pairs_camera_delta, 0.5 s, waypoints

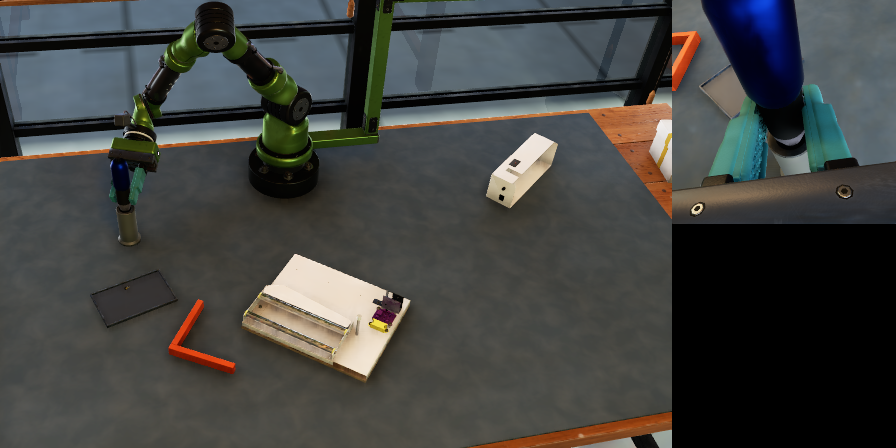R -440 -58 1671, -14 91 -39, -99 -13 4, 30. Camera 1243, 7 -73 -68

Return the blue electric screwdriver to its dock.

position x=-1 y=+7 z=+6 rotation rx=-0.1 ry=+0.0 rz=+0.0 grip=+21
